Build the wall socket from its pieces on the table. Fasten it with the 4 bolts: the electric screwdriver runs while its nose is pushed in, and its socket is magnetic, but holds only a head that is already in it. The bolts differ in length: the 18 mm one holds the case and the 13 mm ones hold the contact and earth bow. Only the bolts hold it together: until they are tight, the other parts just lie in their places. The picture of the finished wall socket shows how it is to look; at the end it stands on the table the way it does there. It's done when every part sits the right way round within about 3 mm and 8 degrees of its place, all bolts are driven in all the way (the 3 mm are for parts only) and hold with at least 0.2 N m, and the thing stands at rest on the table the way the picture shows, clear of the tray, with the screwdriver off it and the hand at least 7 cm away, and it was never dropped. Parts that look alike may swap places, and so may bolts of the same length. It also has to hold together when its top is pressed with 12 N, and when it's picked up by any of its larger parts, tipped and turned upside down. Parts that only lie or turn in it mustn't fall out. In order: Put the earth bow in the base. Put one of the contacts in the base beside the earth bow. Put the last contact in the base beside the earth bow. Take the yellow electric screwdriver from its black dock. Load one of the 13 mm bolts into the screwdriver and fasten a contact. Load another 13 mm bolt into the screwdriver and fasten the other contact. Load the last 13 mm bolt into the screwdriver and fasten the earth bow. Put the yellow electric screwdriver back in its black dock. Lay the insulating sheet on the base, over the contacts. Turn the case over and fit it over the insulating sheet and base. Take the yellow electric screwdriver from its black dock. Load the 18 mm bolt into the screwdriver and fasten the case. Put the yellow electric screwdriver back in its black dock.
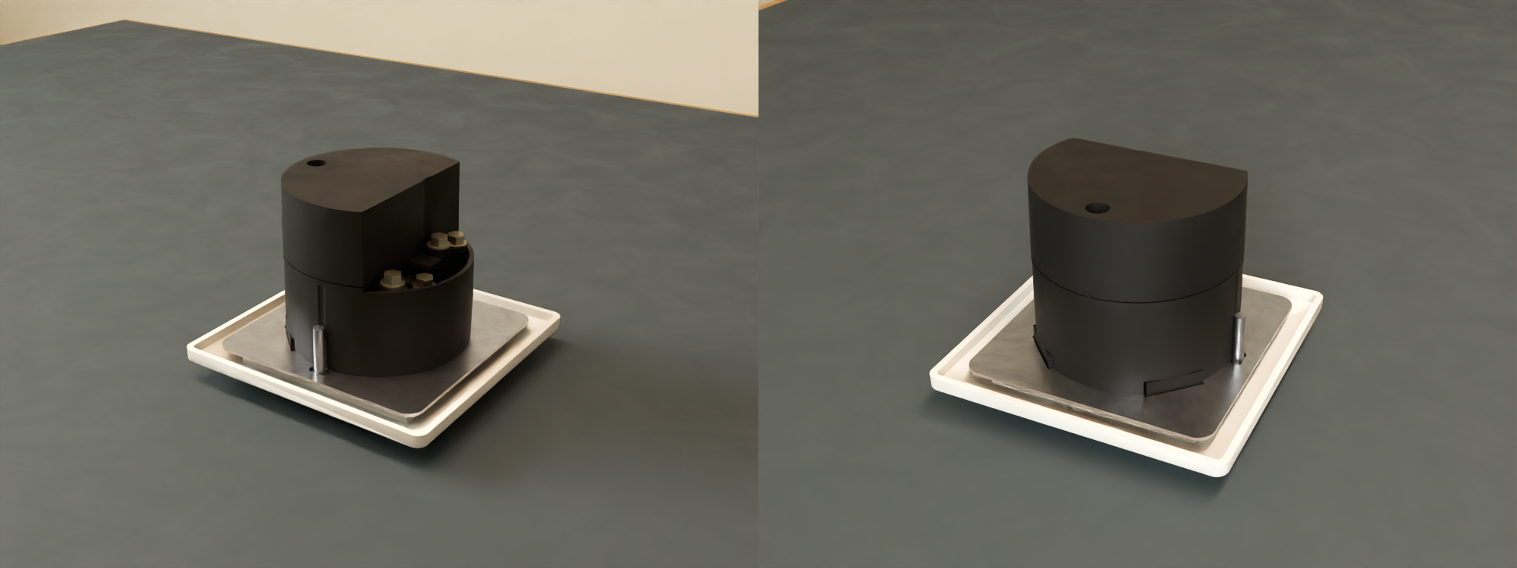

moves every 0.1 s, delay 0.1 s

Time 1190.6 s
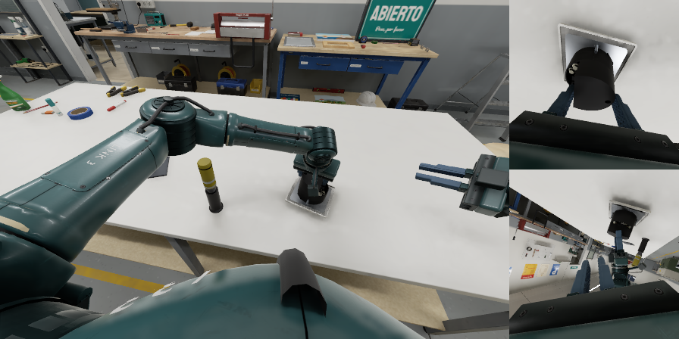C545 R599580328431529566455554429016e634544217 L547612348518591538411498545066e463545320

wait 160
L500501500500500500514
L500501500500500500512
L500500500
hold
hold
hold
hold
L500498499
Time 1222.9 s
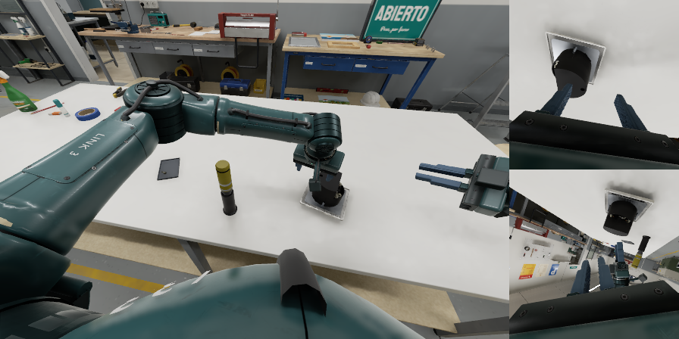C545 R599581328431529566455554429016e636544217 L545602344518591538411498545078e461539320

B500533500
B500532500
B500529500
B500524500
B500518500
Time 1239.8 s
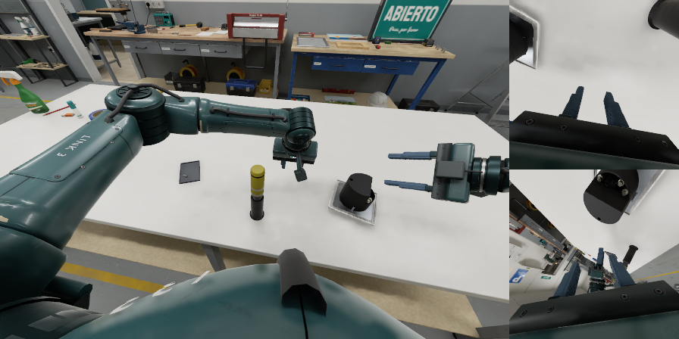C545 R578580329437552557488566426056e634546222 L528605356507593537401502513038e450541322

R449497502500487476500 L456509522496476499500e479501500
R451497505500486476500 L454510520497476500500
R451496504499485477500 L452510518498476500500
R451495503497485478500 L452509515498476500500
R449494502497483479500 L452507514498476500500
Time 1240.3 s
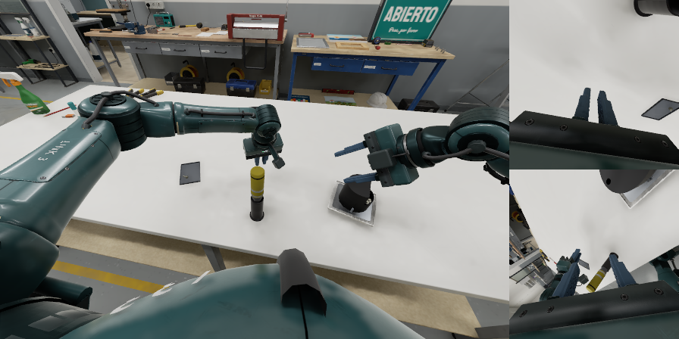C545 R550579330452578541536560429056e629553250 L503612367492595532405503469015e437544322

R448495502496482480500 L451507512498476500500
R448495500495481480500e453481562 L449508510498476500500
R449495499494481481500 L448509507499476501500e476500495
R451495500494480483500 L447508504499476501500
R453496501493479484500 L448505503499476501500
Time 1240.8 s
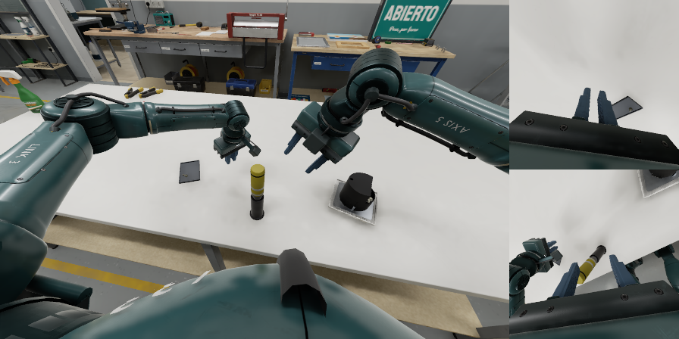C545 R522574330474594521576533444056e605544284 L475614372480595522428501430015e425544319

R456496501492479485500 L448506500499475502500
R459498500491479486500 L447508498499475502500
R469503500491482488500 L448507496500476502500e477500490
R480509499493485490500 L449506495500476502500
R491509499496490494500 L455509495500479502500
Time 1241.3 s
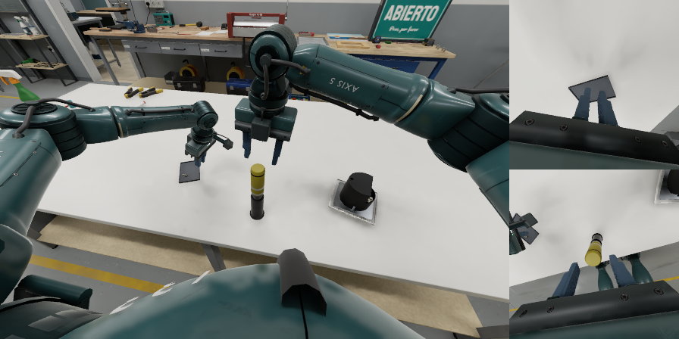C545 R502575330496600499596503474056e574535299 L447617372470595509467499406015e412545315

R498507500498495497500 L462515495500483502500
R501504500499498499500 L474518497500490502500
L484519500500495501500
L492514501
L497508500
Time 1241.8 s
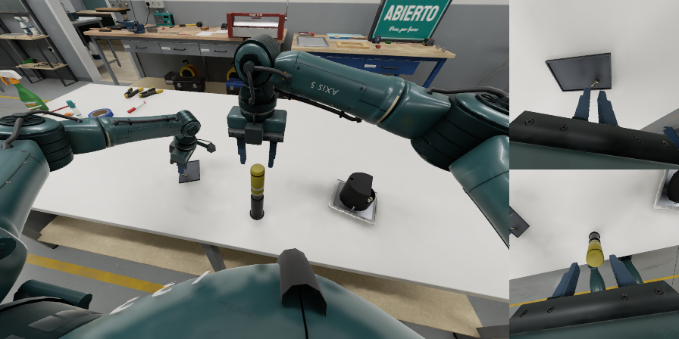C545 R500577330501600496598498481056e569536300 L431626370466594502489498401015e405549311

L499503500
hold
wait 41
R500501500
R500505499
R500514499
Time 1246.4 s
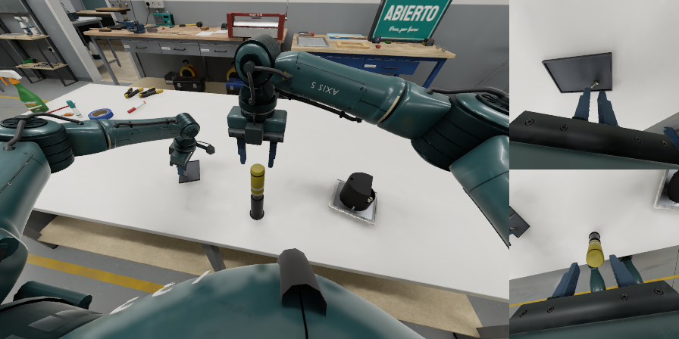C545 R500577330501600496598499481056e569536300 L430627371466594502489498401015e405550311

R500524498
R500530498
R501531498
R501529499
R501524500
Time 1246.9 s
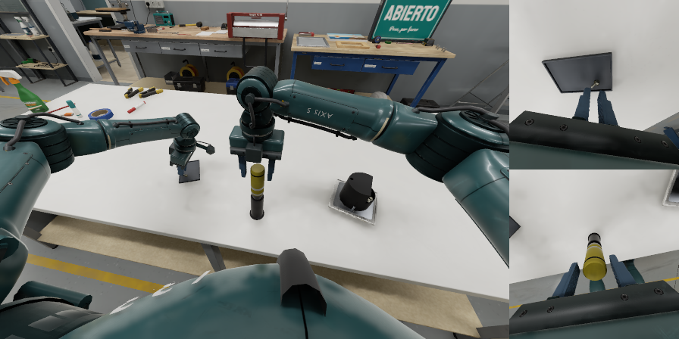C545 R500590329501600496598498481056e570542300 L430627371466594502489498401015e405550311

R500517501
R500511501
R500506500
hold
hold
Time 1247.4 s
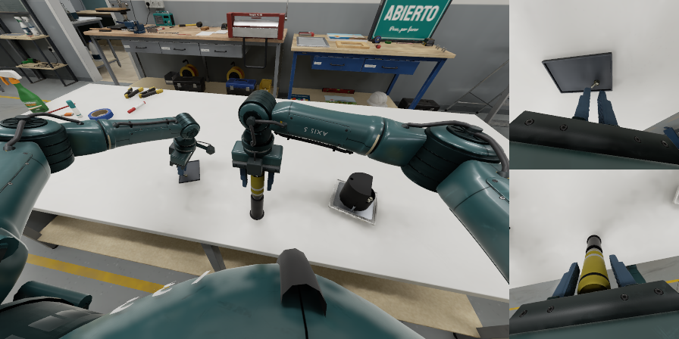C545 R501598329501600496598498481056e571546300 L430627371466594502489498401015e405550311

R500500500500500500460
R500500500500500500460
R500500500500500500460
R500499500500500500460
R500499500500500500463
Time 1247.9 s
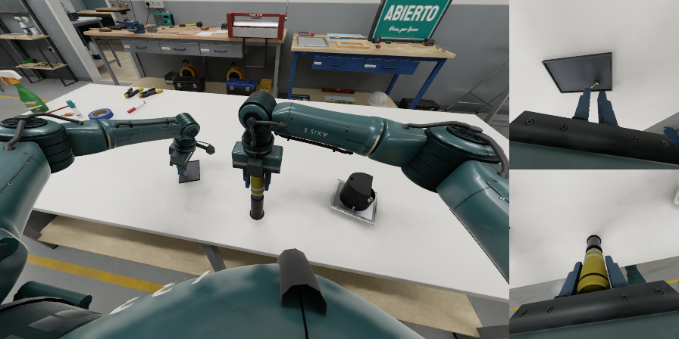C545 R501599329501600496598498481037e571547300 L430627371466594502489498401015e405550311

hold
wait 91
R500498500 L500502500
R499496500 L499504500
R499489500 L498508501
R500481500 L496510501
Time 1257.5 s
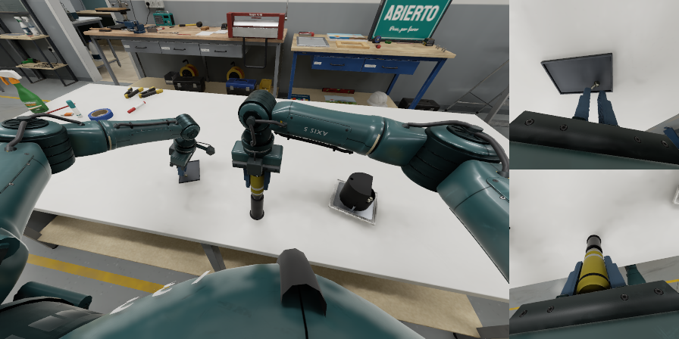C545 R501598329501600496598498481037e571546300 L430628371466594502489498401015e406550311

R500473500 L497510501
R500468501 L498507501
R499466501 L500504500
R501466501 L500501500500499500485
R501465501e499475499
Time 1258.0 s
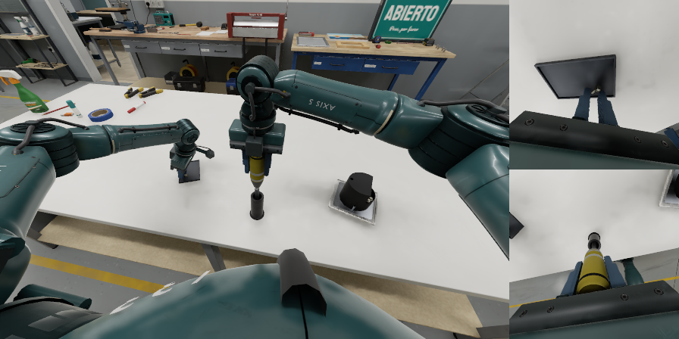C545 R500582329501600496598498481037e570539300 L429632371466594502489498401015e406552311

R501466501e500470498 L500500500500500500500
R500468500
R500473499e499479497
R500482499e499482497
R499489500e500486497
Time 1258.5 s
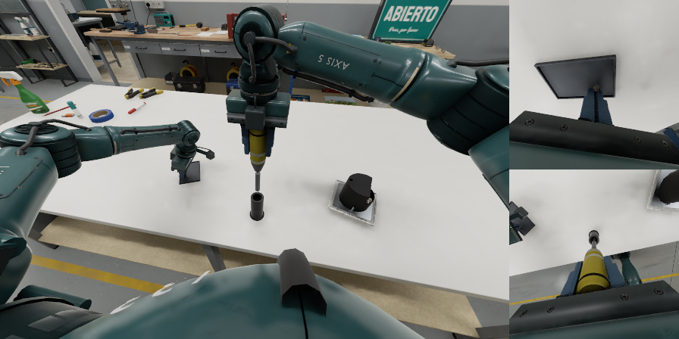C545 R501568330501600496598498481037e569527299 L429633371466594502489498401003e407553311

R499495500
hold
hold
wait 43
R501499501500501502500 L500498500
R502501504500503503500 L501494500
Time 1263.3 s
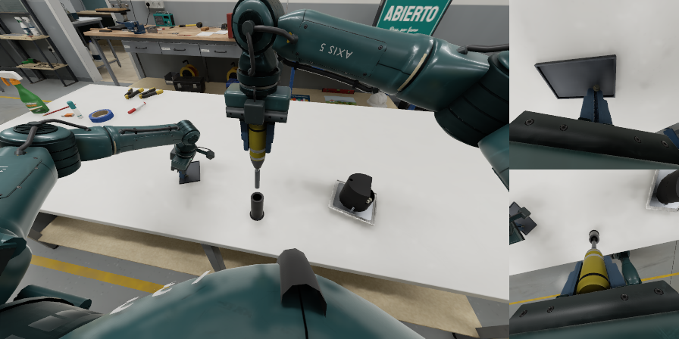C545 R501566329501600496598498481037e569524299 L429633371466594502489498401004e407553311

R505504510500507507500 L503487499500500499500
R508508517501512511500 L508481498499500497500
R511510524500516515500 L521480497497501493500
R512512528499518517500 L534481495496501488500
R513513531498519519500 L546486493495501483500
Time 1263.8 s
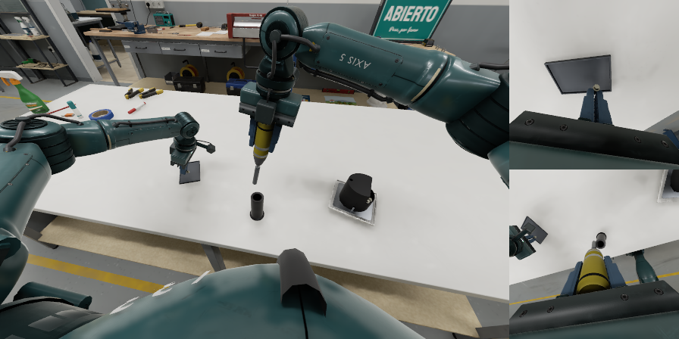C545 R504569337484599498593514465037e577530298 L434626370471596500489497401004e406550311

R513512531497520519500 L552491491494502480500e507500504
R512513530496519519500 L555494491494502479500
R511514528496517519500 L557492492494502479500
R507514523496514516500 L558492493494502479500
R503513518496510512500 L559492493495502479500
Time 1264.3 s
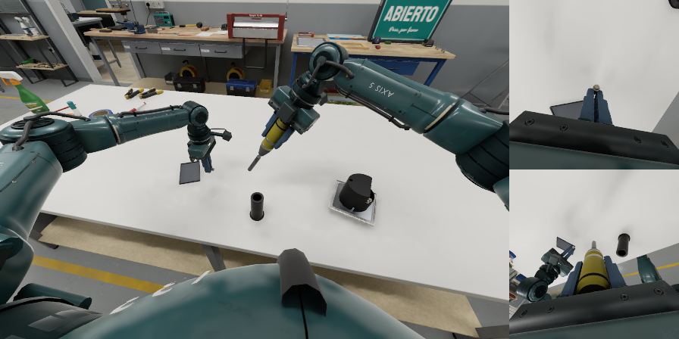C545 R510577353451587503565539435037e588543295 L462621366506599491483492402004e410551313

R499512511498506507500 L552493492496501481500e511508504
R496510505499503503500 L541495492497501484500
R496506501 L526496495498501489500
R498502501 L514497498499500494500
R499500500 L506498499499500498500
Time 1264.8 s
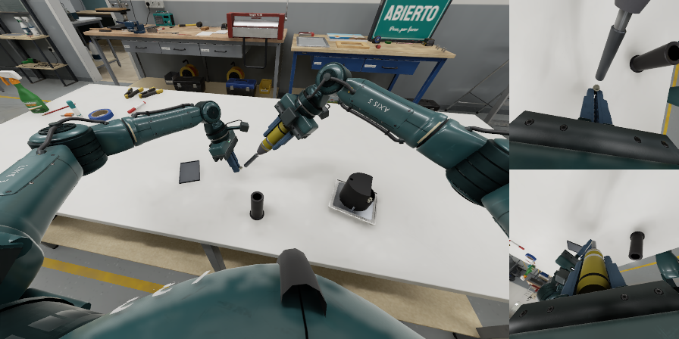C545 R510583359441581505553543427037e588549294 L486616362535592483478491403004e415555315

hold
L499499500
hold
hold
hold
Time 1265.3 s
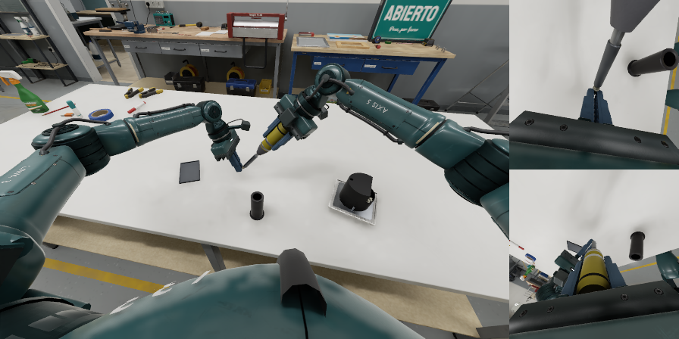C545 R510583359441581505553543427037e587549294 L488616362537591482478490403004e416555315

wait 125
L501500500
L502501499
hold
L501499499
L501497499
L501496499
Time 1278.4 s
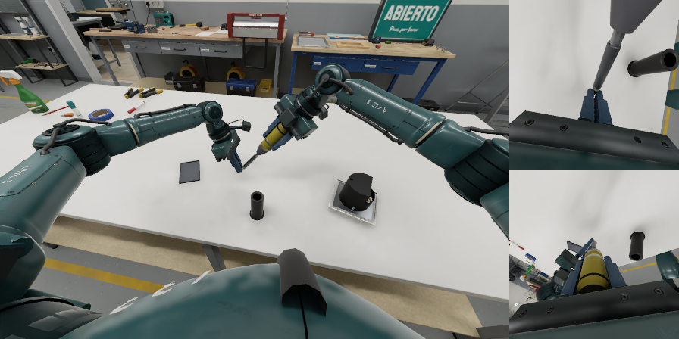C545 R510583359441581505553543427037e587549294 L488616362537591482478490403004e416555315

L501497500
R500499500501498500500 L502498500
R500499500507490499500
R500500500513481499500 L502499500
R500500500516477498500 L501499500
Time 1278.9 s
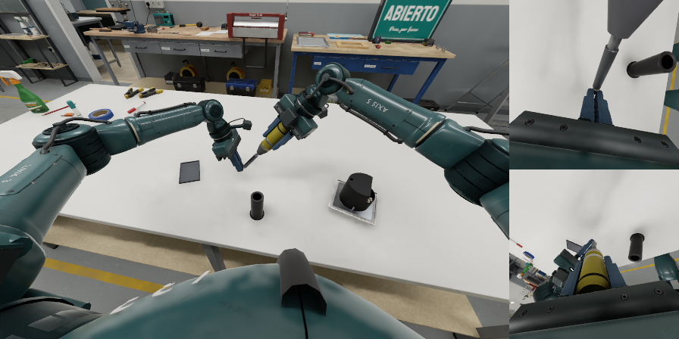C545 R510583359442581505557546432037e587549294 L489615362536591483478490403004e416555315

R500501499517477498500 L500498500
R499501499517476498500 L499498499
R500501499517476498500 L500498498
R499501500517476497500 L502499498
R500501500517477497500
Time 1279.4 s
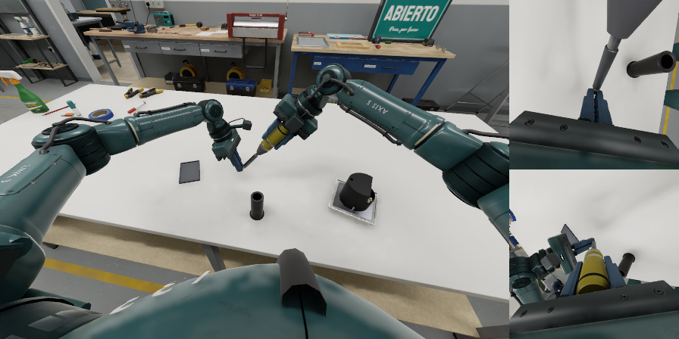C545 R510583358442582505579557479037e587550294 L489615362536592483478490403004e416555315

R500501500517477497500 L502499500
R500501500517477498500 L502498501
R499500500517476498500 L501497502
R499500500517476498500 L500496501
R499500500517476497500
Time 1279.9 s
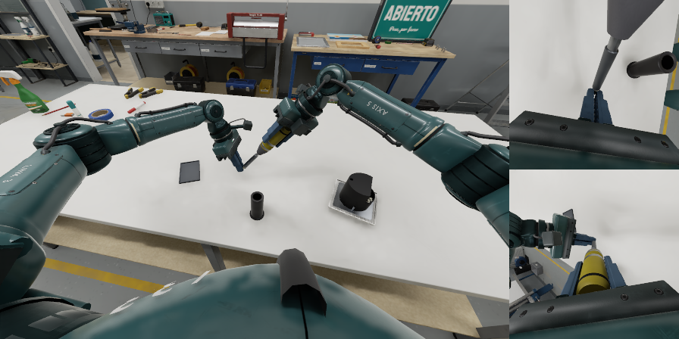C545 R510583358444583506579551533037e587551294 L489615362536592482478490403004e417555315

R499501500516477497500 L500498498
R499501500516477498500 L501499498
R500501501516478498500 L502499498
R500501501511486499500 L503498499
L502497500
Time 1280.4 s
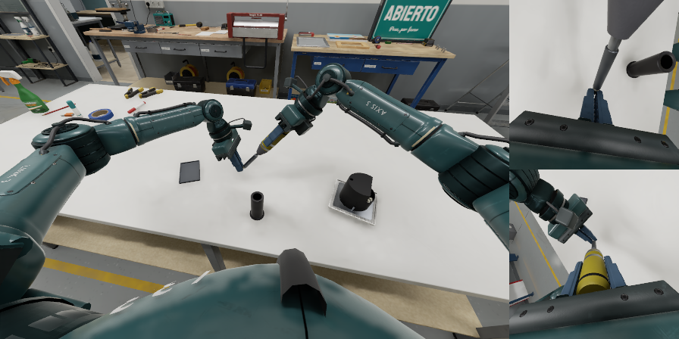C545 R509583358445583507557531576037e587552294 L489615361536592483478490403004e416555315

hold
L502497500
hold
hold
hold
hold
hold
hold
hold
hold
hold
hold
hold
hold
hold
hold
hold
hold
R499501500
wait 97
L501498500
L500500500
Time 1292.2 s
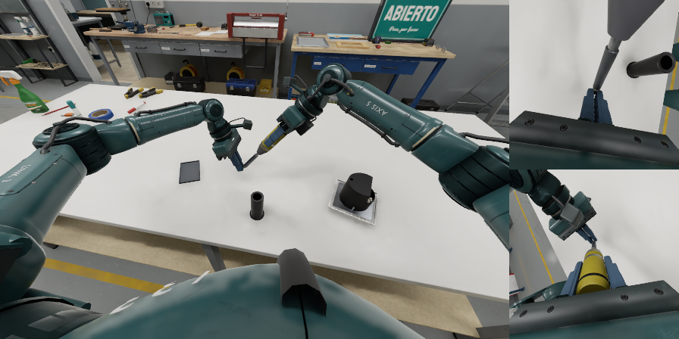C545 R510583358445583507553528580037e587552294 L489614362536592483478490403004e416555315

hold
hold
hold
R499500500499502500500
R499500500494510501500 L500498501
R499500500487519502500
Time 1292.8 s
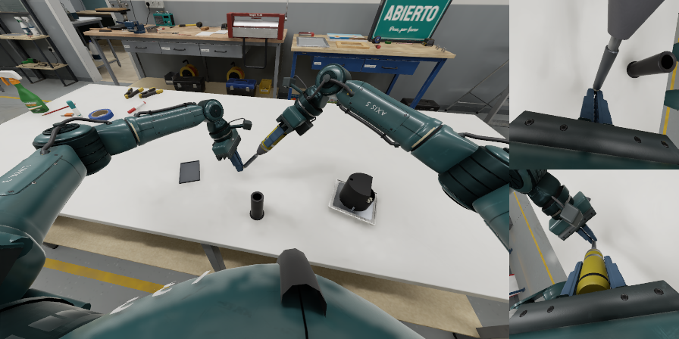C545 R509583358445583507555529578037e587552294 L489615362536592482478490403004e416555315

R499500499483523502500
R499500499483524502500 L501498499
R499500499483524502500 L501499498
R499500500483524503500 L502499499
R499500500483525502500
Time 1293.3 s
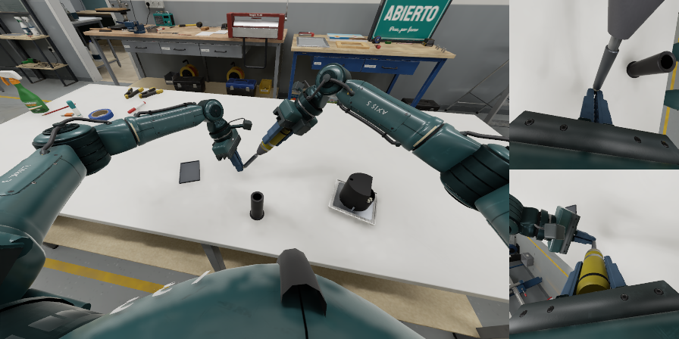C545 R509583358444583506578550537037e587551294 L489615362536592483478490403004e416555315

R499500500483525502500 L501499501
R499499501483524503500 L500498501
R499499500483524503500 L499497501
R499498500482524502500 L498499499
R500499499483523502500 L499500498
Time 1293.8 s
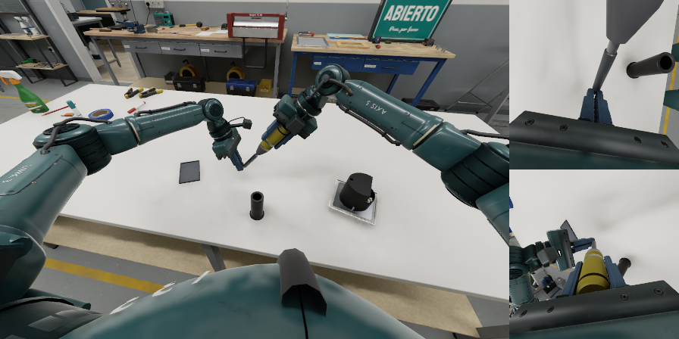C545 R509583359443582505580557483037e587551294 L489614362537591482477490403004e416555315

R500499499483523502500 L500501498
R501499500483524502500 L501501499
R500498501483524502500 L501501501
R499498501484523502500 L500500502
R499498500490514502500 L500499501
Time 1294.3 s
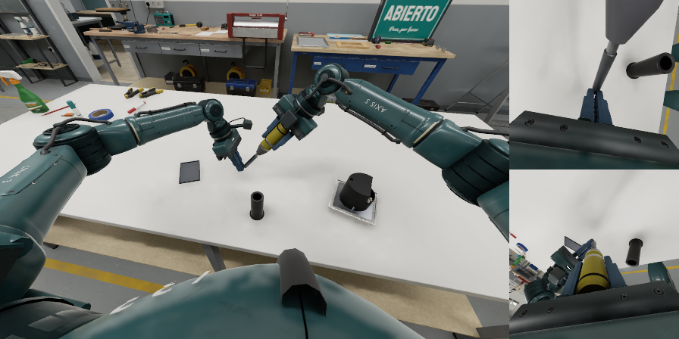C545 R509583359442581504560546435037e587549295 L489614362537591482478490403004e416555315

R500498499496505501500 L501498499
hold
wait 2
R500499500500500501500
hold
hold
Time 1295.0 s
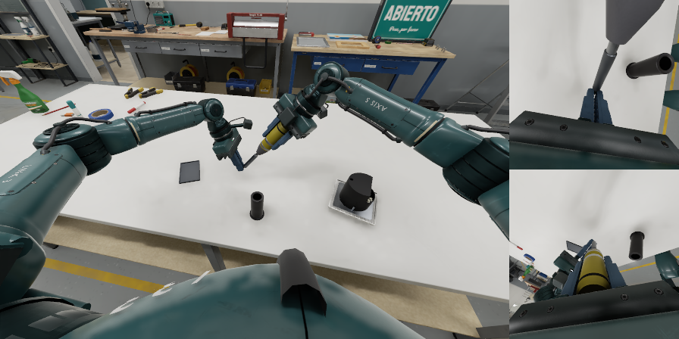C545 R510583359442581504553542427037e587549295 L489614362537591482478490403004e416555315

hold
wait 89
L500501500500500500514
L500501500500500500507
hold
R500499500
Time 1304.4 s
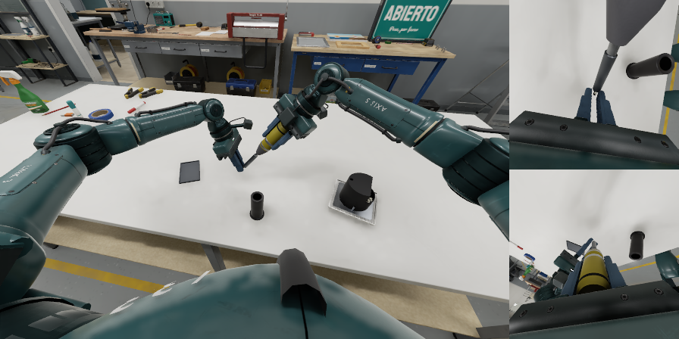C545 R509583359441581504553543427037e587549295 L489614362537591482478490403011e417555315

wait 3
L500498500
L499496500
L498491501
L496488501
R502498499 L494485502
R506496498500500499500 L494484502e496490500
